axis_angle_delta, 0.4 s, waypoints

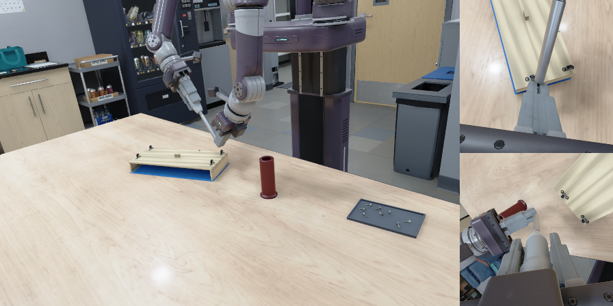R 432 -49 231, 0 64 -77, -21 -75 -63, 35. L 432 54 126, -1 -64 -77, -100 0 0, 2. Base. Camera 1031 804 487, -59 -70 -39, -73 67 -10

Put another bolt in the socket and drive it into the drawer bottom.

right position: 0.0 0.0 0.0; rotation: 0.00 0.65 -0.76 23.0; gripper: 0.0
left position: 0.0 -0.1 0.0; rotation: -0.97 0.09 -0.21 0.1; gripper: 0.0
base: 0.0 0.0 0.0
